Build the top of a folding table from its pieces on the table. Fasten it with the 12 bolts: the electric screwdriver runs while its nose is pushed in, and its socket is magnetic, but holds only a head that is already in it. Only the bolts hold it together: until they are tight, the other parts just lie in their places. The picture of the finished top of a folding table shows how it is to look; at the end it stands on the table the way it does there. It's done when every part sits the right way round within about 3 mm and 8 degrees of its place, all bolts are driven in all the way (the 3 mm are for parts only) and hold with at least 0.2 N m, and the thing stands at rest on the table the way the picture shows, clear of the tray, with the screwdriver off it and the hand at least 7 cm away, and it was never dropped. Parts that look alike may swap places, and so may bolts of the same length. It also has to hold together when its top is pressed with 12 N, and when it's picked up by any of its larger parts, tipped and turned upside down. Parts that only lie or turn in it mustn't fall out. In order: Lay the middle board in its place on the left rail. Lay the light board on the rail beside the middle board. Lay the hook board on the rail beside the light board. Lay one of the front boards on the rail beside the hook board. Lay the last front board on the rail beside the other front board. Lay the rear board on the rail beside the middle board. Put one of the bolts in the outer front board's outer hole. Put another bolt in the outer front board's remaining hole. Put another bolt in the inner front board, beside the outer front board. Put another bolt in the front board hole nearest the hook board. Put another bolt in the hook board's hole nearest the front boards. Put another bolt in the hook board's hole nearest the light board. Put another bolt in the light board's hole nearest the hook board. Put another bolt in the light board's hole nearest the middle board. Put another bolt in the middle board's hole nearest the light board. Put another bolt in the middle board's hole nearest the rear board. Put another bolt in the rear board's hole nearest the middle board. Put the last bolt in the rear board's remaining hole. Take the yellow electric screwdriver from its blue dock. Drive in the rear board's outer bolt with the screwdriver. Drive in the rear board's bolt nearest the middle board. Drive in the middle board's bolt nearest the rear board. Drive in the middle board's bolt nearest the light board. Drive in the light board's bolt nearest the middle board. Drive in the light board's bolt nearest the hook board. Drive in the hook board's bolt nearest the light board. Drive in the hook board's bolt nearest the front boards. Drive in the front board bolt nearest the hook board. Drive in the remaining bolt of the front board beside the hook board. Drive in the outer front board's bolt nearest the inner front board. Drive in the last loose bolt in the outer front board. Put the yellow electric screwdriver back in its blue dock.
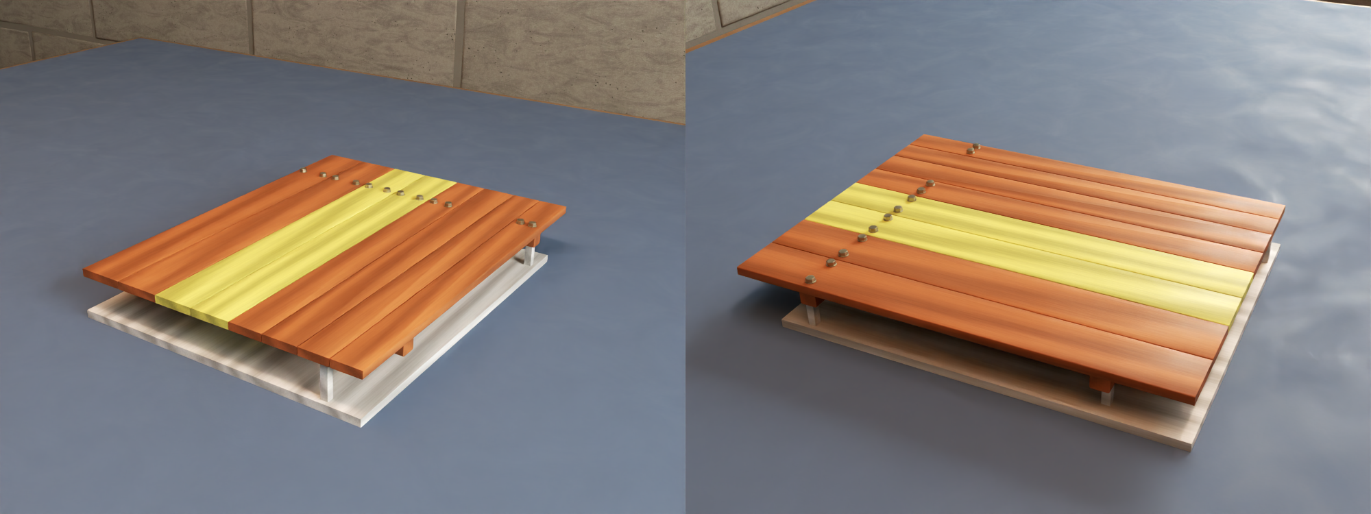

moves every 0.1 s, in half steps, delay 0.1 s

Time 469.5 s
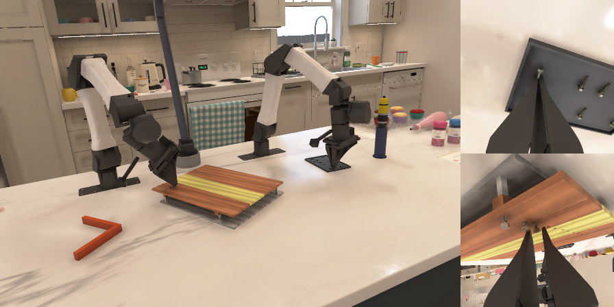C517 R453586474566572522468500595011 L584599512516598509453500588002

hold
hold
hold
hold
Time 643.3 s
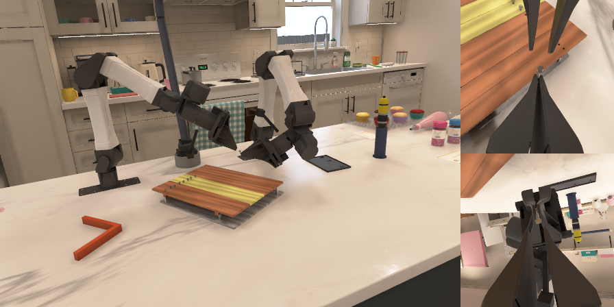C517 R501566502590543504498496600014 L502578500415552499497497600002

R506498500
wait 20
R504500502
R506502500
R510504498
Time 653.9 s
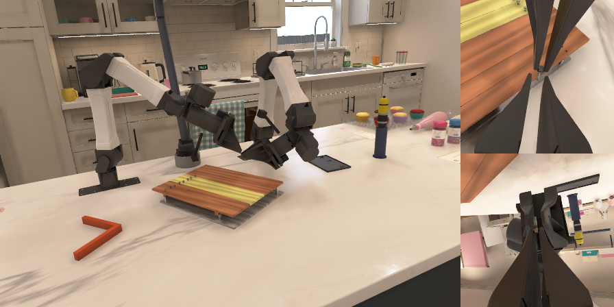C517 R504568501590543504498495600006 L503578499414552498494495600010

R467500495495494507500 L540498502498500490500
R450512486492488514500 L560504508493500480500
R434522481488482519500 L577512513489502469500
R418530479487474525500 L593524515487500458500
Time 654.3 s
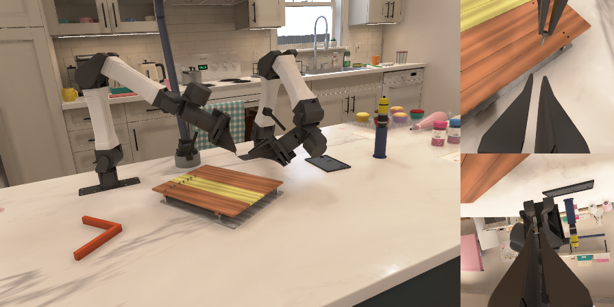C517 R499568500588547506494498600006 L510578500418557497494497600010

R411534480488470528500 L602532514490498452500
R408532486491468527500 L606532516492496451500
R412528494494470524500 L605528518494496452500
R428526496498476516500 L605522524497494451500
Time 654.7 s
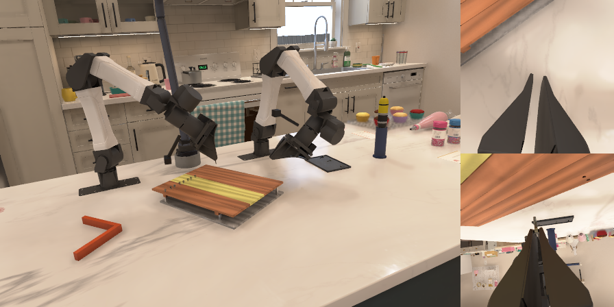C517 R482574496576562518475503597006 L530585503439579492493505600010

R446526495500482511500 L605518529500492452500
R467526495501488509500 L606514531504492454500
R483526495 L605512535506492455500
R492520494 L603506543508490456500
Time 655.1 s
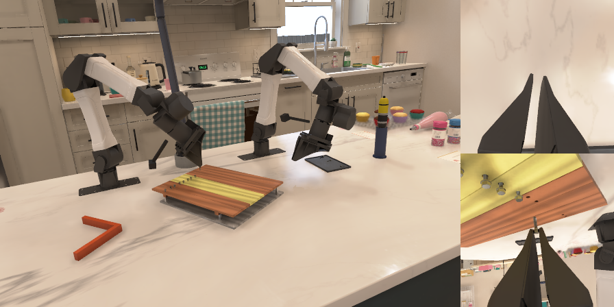C517 R471579495567569527462501592006 L550589509467594491490507599010

R496516494 L599502548509488458500
L598496556512486460500
L592492560514486460500
R498504499 L579496561514488467500
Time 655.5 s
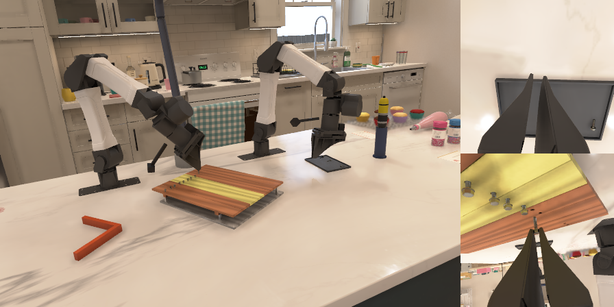C517 R471582494567570527461501592006 L570590518496600496484503599010

L560504558513490473500
L538518544511492483500
L523526529506494490500
L513526516
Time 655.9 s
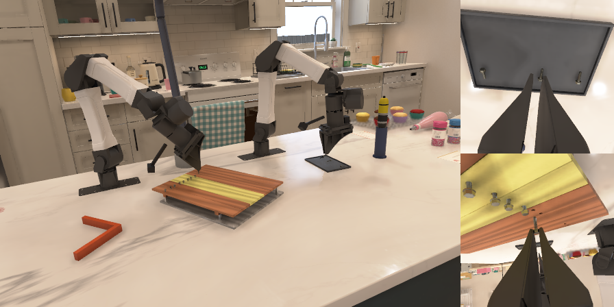C517 R471582494567569527461501592006 L583591529515599506477498597010

L505522509
L501514503503500499500
hold
hold
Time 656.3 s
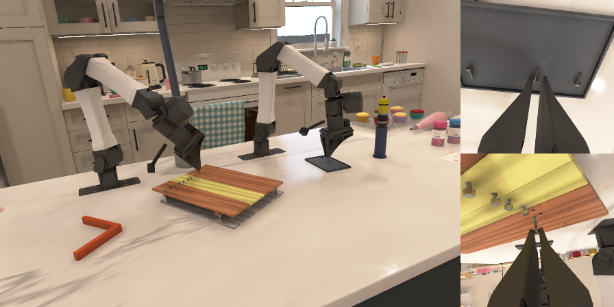C517 R471582494567569527461501592006 L584595531517598507475498597010

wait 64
R500502500 L500506500
R501502498 L498508499499500502500
R502502496501500498500 L498512499
R500502500 L499516497
